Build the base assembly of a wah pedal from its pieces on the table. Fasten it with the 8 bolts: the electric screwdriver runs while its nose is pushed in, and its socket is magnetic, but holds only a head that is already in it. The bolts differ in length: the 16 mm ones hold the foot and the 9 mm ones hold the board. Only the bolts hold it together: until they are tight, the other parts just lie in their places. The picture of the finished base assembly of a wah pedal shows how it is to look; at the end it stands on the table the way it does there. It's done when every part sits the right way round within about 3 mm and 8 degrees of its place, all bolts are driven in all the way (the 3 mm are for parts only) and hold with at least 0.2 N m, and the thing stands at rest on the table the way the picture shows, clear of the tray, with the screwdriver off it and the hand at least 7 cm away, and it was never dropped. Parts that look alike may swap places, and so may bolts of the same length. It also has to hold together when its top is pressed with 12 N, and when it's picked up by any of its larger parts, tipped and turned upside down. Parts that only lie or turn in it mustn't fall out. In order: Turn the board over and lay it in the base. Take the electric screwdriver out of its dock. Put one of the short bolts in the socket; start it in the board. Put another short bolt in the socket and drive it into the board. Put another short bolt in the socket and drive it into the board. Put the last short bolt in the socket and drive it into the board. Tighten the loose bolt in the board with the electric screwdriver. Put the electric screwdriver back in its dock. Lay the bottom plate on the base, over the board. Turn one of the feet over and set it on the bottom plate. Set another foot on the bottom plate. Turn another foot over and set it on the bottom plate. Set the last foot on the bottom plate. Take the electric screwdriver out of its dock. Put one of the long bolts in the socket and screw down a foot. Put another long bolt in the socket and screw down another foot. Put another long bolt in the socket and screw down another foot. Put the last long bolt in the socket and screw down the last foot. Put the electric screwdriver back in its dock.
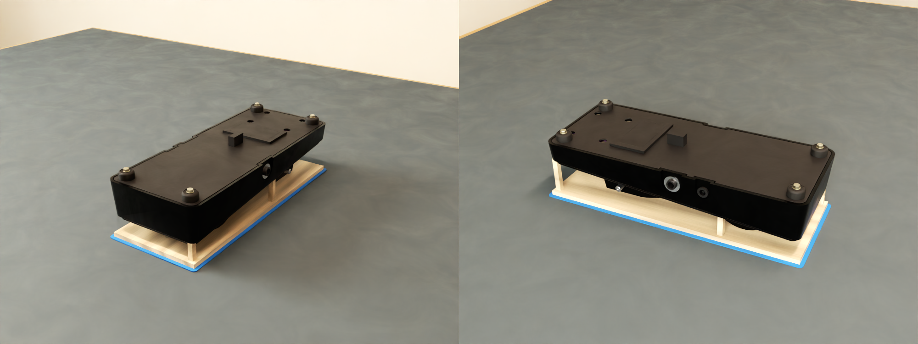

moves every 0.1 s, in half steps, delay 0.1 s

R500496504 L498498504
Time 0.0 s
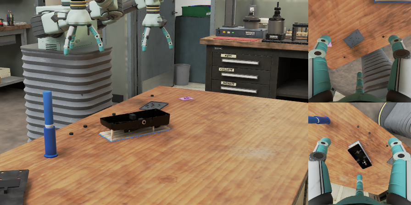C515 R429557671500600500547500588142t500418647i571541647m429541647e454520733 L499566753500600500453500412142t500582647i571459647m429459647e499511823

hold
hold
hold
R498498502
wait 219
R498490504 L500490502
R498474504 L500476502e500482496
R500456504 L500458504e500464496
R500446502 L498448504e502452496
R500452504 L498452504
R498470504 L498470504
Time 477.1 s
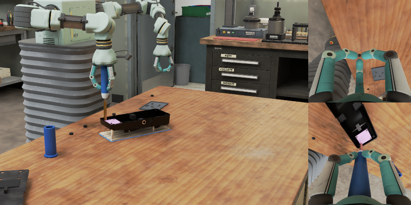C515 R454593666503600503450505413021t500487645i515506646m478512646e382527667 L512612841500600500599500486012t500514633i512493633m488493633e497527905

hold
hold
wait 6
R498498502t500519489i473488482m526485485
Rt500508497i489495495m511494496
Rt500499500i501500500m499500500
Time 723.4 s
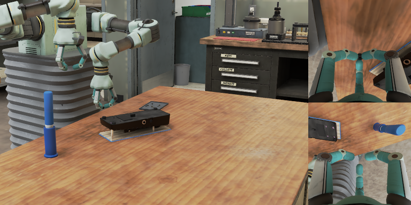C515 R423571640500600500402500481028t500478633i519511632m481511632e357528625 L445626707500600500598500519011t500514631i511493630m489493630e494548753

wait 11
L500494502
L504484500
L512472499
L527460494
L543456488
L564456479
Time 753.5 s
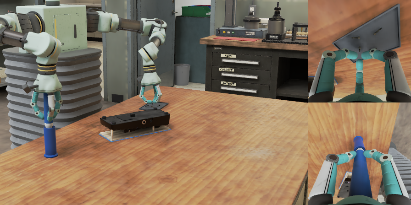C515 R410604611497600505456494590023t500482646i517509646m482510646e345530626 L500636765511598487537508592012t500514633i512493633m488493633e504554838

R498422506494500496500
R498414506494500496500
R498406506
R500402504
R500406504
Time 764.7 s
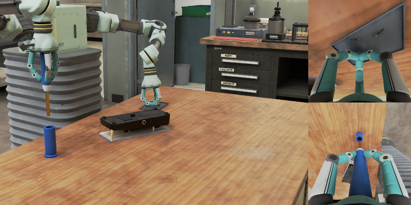C515 R410573611500600501456499590023t500482646i517510646m482511646e342520628 L500637765510598486538509592000t500507634i507495634m494496634e504555838

Rt499525486 Li493505495
Rt499525486
Rt499525486
Rt499525486
Rt499525486
Rt499525486
Rt499525486
Rt499525486
Rt499525486 Li493505494
Rt499525486
Rt499525486
Rt499525486
Rt499524486
Rt499524486
Rt499525486
Rt499525486
Rt499525486
R501496506t499524486 L498496502
R509496515500498500500t499524486 L498492502500504500500
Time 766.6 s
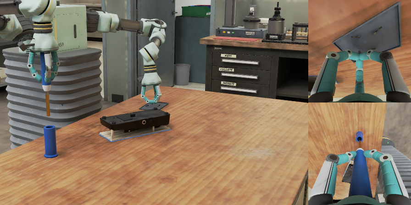C515 R410573611500600501456499590023t500482646i517510646m482511646e342520628 L500636765510599486538509592000t500507634i507496634m494496634e504554839

R520496530502498500500t499525486 L496486498498510498500
R534496549504494498500t499525486 L497482494496524498500t500496498
R548496568506494499500t499524486 L493482487492540497500
R561496585506492497500t499524486 L494482481490558495500
R570496596506490497500t499524486 L492484475487572493500e502484502
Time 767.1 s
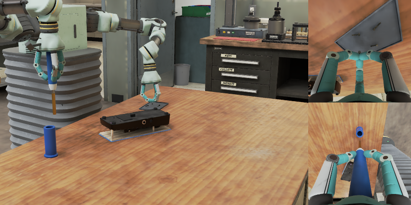C515 R416573619500600504453497588023t500482646i517510646m482510646e348519628 L500633763509598482552511585000t500507634i507496634m494496634e504553840

R574496601508488497500t499525486e572486498 L490484471485578489500
R576496603508488497500t499525486 L488486471483582487500
R576494603508490497500t499524486 L488486471483582483500
R576498605508490497500t499524486 L488490471482582480500
R576500603508490497500t499524486 L488490471482580478500
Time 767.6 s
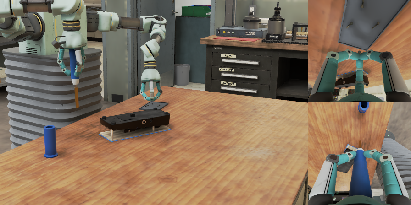C515 R433573641502600509446494584023t500482646i517510646m482510646e364516628 L498630756503595468591510540000t500507634i507496634m494496634e504550841

R576498601508490497500t499524486 L488488471480580476500i493506493
R576500601508490497500t499524486 L490486471478578474500
R576498601510490495500t499524486m534481476 L488488471476578470500e502490498
R576498601508490495500t499524486 L489488469475576468500
R574498601508490495500t499524486 L489488469475574466500
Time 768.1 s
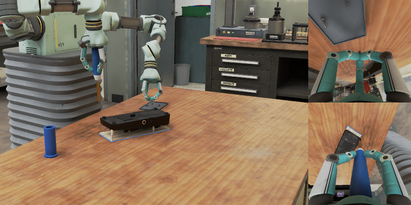C515 R450573663503599515440490579023t500482646i517509646m482510646e384516631 L496628749497588453598493481000t500507634i507496634m494496634e504548841

R574498601508490495500t499524486e597500534 L489488469475572464500
R574498601508490495500t499524486 L489488469473572462500
R574498603508490495500t499524486 L487488469473572460500
R574500603508490495500t499524486 L486488471471570457500
R572502602508490495500t499524486 L487488469472566453500e508490481
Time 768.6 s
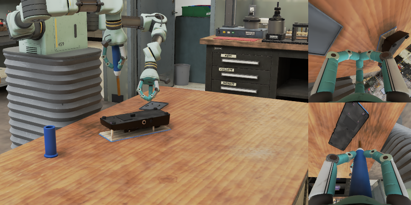C515 R467574685504598521434487574023t500482646i517509646m482510646e404517639 L493626742491579440569461439000t500507634i507496634m494496634e505547839

R568502596508490495500t499524486 L487488469470564451500
R559504583506492495500t499524486 L487486469468562449500
R547508566504494494500t499524486 L487490469468562449500
R530510547504496496500t499524486 L485488469468560447500
R516506527t499524486i468484476 L485486467466558445500
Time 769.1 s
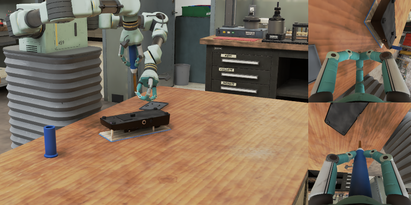C515 R481576703506596526429486569023t500482646i517509646m482510646e419519649 L491623735487568428515430431000t500507634i507496634m494496634e506545835

R505502512t499524486 L485486469466554445500
R500498504t499524486 L487488469465552443500
Rt499524486 L487490469465550441500
Rt499524486 L487490469463548439500
Rt499524486 L487490469463544437500
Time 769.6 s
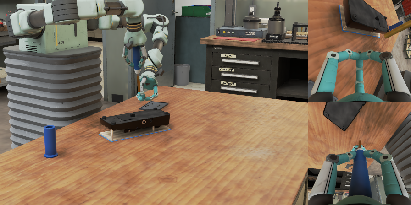C515 R483577706506596527428486568023t500482646i517509646m482510646e421520650 L489621728482555419458421456000t500507634i507496634m494496634e506551834

Rt499524486m534482475 L487490469463542437500
Rt499524486 L487490467463538439500
Rt499524486 L487492467466534445500
Rt499524486 L487494467472526453500e500542482
Rt499524486 L489498469481516466500
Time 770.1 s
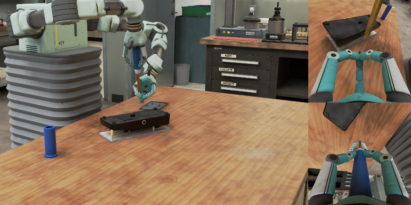C515 R483577706506596527428486568023t500482646i517509646m482510646e421520650 L486619720478541412418443494000t500507634i507496634m494496634e504561833

Rt499524486 L490500473488510479500
Rt499524486 L492498479t500497498
R496494500t499524486 L495498490496502496500
Rt499524486
Rt499524486 L496498500
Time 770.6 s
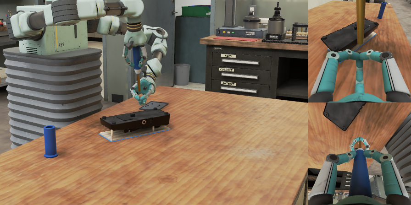C515 R483577706506596527428486568023t500482646i517509646m482510646e421521651 L485619716477537410412453503000t500507633i507496633m494497634e504565831

Rt499524486
Rt499524486
Rt499524486m534481475
Rt499524486
Rt499524486
Rt499524486
Rt499524486
Rt499524486
Rt499524486
Rt499524486
Rt499524486
Rt499524486
Rt499524486
Rt499524486
Rt499524486
Rt499524486
Rt499524486
Rt499524486
Rt499524486
Rt499524486
Rt499524486
Rt499524486
Rt499524486
Rt499524486
Rt499524486 Li492505493
Rt499524486
Rt499524486
Rt499524486
Rt499524486
R496498500t499524486
R496510498t499524486
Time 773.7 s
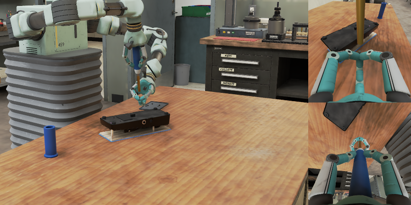C515 R483577706506596527428486568023t500482646i517509646m482510646e421521651 L485619716477537410412453503000t500507633i507496633m494497634e504565831

R496524496t499524486
R496528496t499524486
R498524500t499524486
R498512502t499524486
Rt499524486
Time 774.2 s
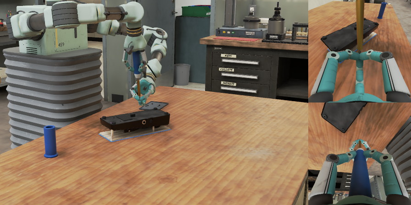C515 R483582705506596527428486568023t500482646i517509646m482510646e421524650 L485620716477537410412453503000t500507633i507496633m494497634e504565831

Rt499524486
Rt499524486
Rt499524486
Rt499524486
Rt499524486
Rt499524486
Rt499524486
Rt499524486
Rt499524486i467485476
Rt499524486
Rt499524486
Rt498524486m534482475
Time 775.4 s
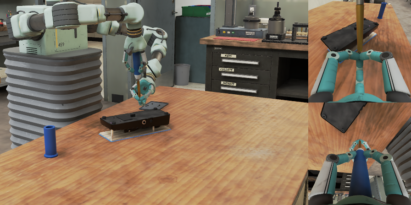C515 R483582706506596527428486568023t500482646i517510646m482510646e421524650 L485619716477537410412453503000t500507633i507496633m494497634e504565831

Rt498524486
Rt498524486
Rt498524486
Rt498524486
Rt498524486
Rt498524486
Rt498524486
Rt498524486
Rt498524486
Rt498524486
Rt498524486
Rt498524486
Rt498524486
Rt498524486
Rt498524486
Rt498524486
R498500500t498524486
R498502500t498524486
R498504502t498524486
R498504502t498524486
Rt498524487i468484476m534482476
R496500500t498524487
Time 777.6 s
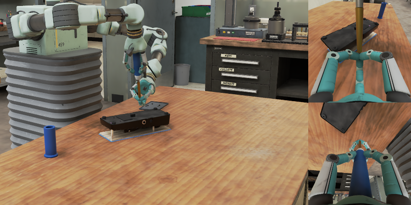C515 R483584706506596527428486568023t500482646i517510646m482510646e421525650 L485620716478537410412453503000t500507633i507496633m494497634e504565831

R498496500t498524487 L496494500500500498500
Rt498524486
R498496502t498524486
R496498504t498524486
R494496501t498524486m534482475
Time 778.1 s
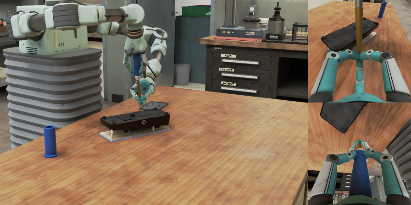C515 R483583706506596527428486568023t500482646i517510646m482510646e422525650 L485620716478537410411454502000t500507633i507496633m494497634e504565831

R492498499t498524486
Rt498524486
R494498498t498524486m534482476
R496498496t498524486
R498498496t498524486
